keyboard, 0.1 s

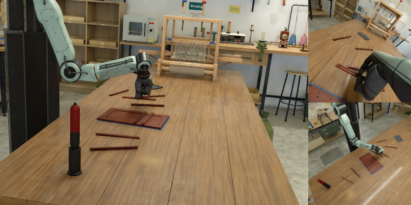R -46 512 1819, -14 99 3, 29 1 96, 0, tips 23 43 128, 25 69 130, 8 54 76, -14 52 68. Base. Camera 566, 2 28 96, 100 -7 0

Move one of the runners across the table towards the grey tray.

> d8 f2 w21 q2
